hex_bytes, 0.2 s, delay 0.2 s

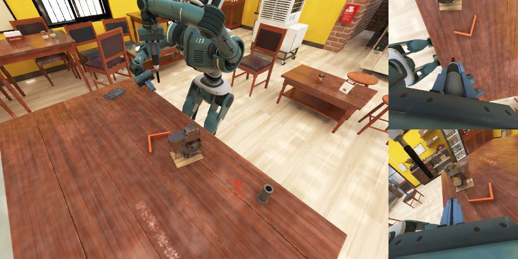R -238 542 896, 62 31 -72, -78 28 -56, 3. L -192 334 864, 1 100 -1, -98 0 -21, 30. Base. Camera 766, 0 70 72, 100 -1 0

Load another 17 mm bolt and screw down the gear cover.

8827D98988168756FEFFB800800800800800800FEE800800800
